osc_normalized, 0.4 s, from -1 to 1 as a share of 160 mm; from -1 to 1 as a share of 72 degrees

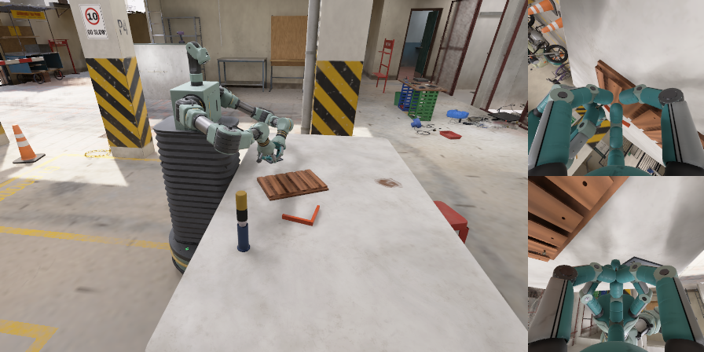R 427 -79 91, 17 54 -82, -69 66 29, 1, tips 0 -8 131, 7 4 131, -7 5 131. L 433 -63 68, -23 -71 -66, 20 63 -75, 10, tips 0 13 133, 11 -6 132, -11 -6 132. Base. Camera 585 -1430 702, -13 88 -47, 99 14 0

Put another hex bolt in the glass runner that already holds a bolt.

[0.044, -0.041, 0.019, -0.016, 0.005, 0.000, 1.00, 0.000, 0.000, 0.000, -0.006, 0.001, 0.000, 0.000, 0.000, 0.000, -0.051, 0.248, -0.033, 0.120, -0.096, -0.115, 0.85, 0.000, 0.000, 0.000, 0.000, 0.000, 0.000, 0.000, 0.000, 0.000, 0.000, 0.000, 0.000]
